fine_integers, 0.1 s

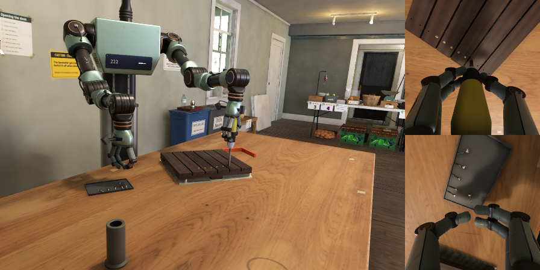R 586 -143 815, 0 0 -100, -89 -46 0, 5, tips 0 -12 129, 12 10 130, -12 10 130. L 660 267 923, -3 -2 -100, -45 89 0, 23, tips 0 20 145, 12 -18 146, -12 -21 146. Base. Camera 1579 -377 1168, -85 48 -21, 48 88 5
58584,-14281,81509,-26804,16354,53,461,0,-1154,12919,1152,1039,13046,-1152,996,13037,65978,26744,92316,7229,-30215,124,2305,0,2033,14499,1152,-1832,14592,-1151,-2132,14588,0,0,0

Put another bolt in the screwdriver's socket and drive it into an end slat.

58593,-14269,81461,-26808,16350,56,474,0,-1174,12933,1151,1012,13056,-1151,1022,13053,65979,26768,92651,7226,-30182,149,834,0,-226,13476,1151,-233,13957,-1151,-498,14033,-8,-16,-3
